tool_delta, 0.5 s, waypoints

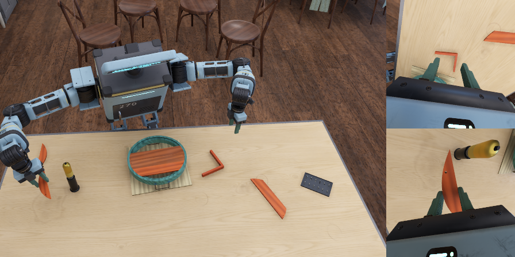R -636 1287 914, 26 96 9, 86 -27 43, 35. L 237 1249 1238, -4 100 -1, 36 0 -93, 52. Base. Camera 1495, 2 71 70, 100 -3 0

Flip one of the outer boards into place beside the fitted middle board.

R477694467462492481489 L430504474508444472500 B500500500
